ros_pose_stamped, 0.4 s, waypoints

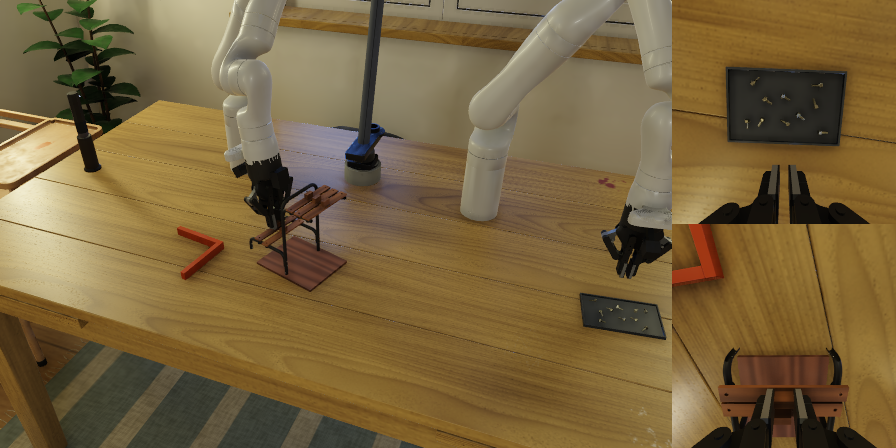R 387 -73 96, 6 17 -98, -95 30 0, 17. L 290 652 86, 0 0 -100, 15 -99 0, 8. Camera 1344 449 814, -77 -30 -57, -36 93 -1
right_pose: {position: {x: 0.3869, y: -0.0725, z: 0.0956}, orientation: {x: -0.590, y: 0.803, z: 0.050, w: 0.072}}
right_gripper: {position: 0.0166}
left_pose: {position: {x: 0.2895, y: 0.6518, z: 0.0858}, orientation: {x: -0.997, y: -0.076, z: -0.001, w: 0.002}}
left_gripper: {position: 0.0078}

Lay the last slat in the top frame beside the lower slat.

right_pose: {position: {x: 0.3874, y: -0.0734, z: 0.0939}, orientation: {x: -0.590, y: 0.802, z: 0.053, w: 0.073}}
right_gripper: {position: 0.0000}
left_pose: {position: {x: 0.2895, y: 0.6517, z: 0.0863}, orientation: {x: -0.997, y: -0.078, z: -0.002, w: 0.000}}
left_gripper: {position: 0.0089}
